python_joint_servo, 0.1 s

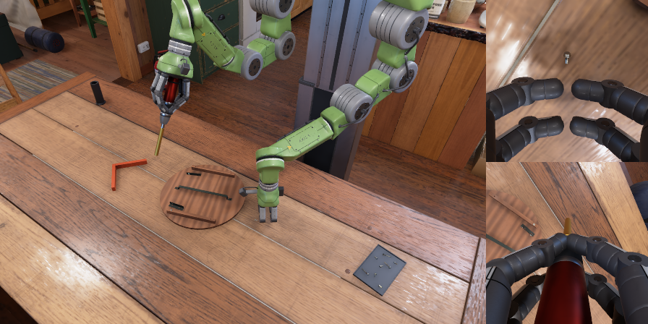R joints 8 -13 87 68 64 -148 85, 551 -252 1167, 49 0 -87, 75 -51 42, 0, tips 19 -6 146, 18 6 145, -18 9 146, -18 -11 146. L joints -24 -17 75 22 28 -95 89, 451 31 785, 0 0 -100, -81 -59 0, 5, tips 18 11 130, 18 -11 130, -18 -10 131, -18 11 131. Torso joints 763. Base. Camera 1107 384 1710, -61 -42 -68, -56 83 0
right.servo_j([0.148, -0.234, 1.515, 1.189, 1.119, -2.578, 1.482])
right.gripper.move(0.000)
right.move_thumb(0.019, -0.006, 0.146)
right.move_index(0.018, 0.006, 0.145)
right.move_middle(-0.018, 0.009, 0.146)
right.move_ring(-0.018, -0.011, 0.146)
left.servo_j([-0.425, -0.300, 1.301, 0.389, 0.497, -1.664, 1.561])
left.gripper.move(0.005)
left.move_thumb(0.018, 0.011, 0.130)
left.move_index(0.018, -0.011, 0.130)
left.move_middle(-0.018, -0.010, 0.131)
left.move_ring(-0.018, 0.011, 0.131)
torso.move(0.763)
base.move(0.000, 0.000, 0.000)

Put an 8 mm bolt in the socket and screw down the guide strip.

right.servo_j([0.148, -0.236, 1.519, 1.187, 1.121, -2.580, 1.484])
right.move_thumb(0.018, 0.003, 0.141)
right.move_index(0.018, -0.007, 0.139)
right.move_middle(-0.018, -0.005, 0.139)
right.move_ring(-0.018, 0.003, 0.139)
left.servo_j([-0.424, -0.304, 1.299, 0.393, 0.496, -1.654, 1.557])
left.move_ring(-0.018, 0.010, 0.131)
